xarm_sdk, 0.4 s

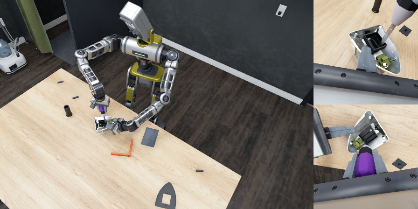R 510 -104 955, 0 2 -100, 18 -98 -2, 32. L 553 -55 848, 0 -87 -49, -100 0 -1, 0. Base. Camera 1345 524 2222, -62 -19 -76, -35 94 5
right.set_servo_cartesian([510.0, -104.0, 954.5, -179.1, -0.1, 10.3])
right.set_gripper_position(246)
left.set_servo_cartesian([552.6, -54.9, 847.9, -179.2, -60.5, -90.9])
left.set_gripper_position(0)
base.move(0.0, 0.0, 0.0)

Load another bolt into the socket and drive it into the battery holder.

right.set_servo_cartesian([509.4, -105.1, 953.5, -179.5, 0.2, 10.4])
right.set_gripper_position(169)
left.set_servo_cartesian([552.4, -55.0, 847.8, -179.1, -60.6, -90.9])
left.set_gripper_position(21)
base.move(0.1, 0.0, 0.0)
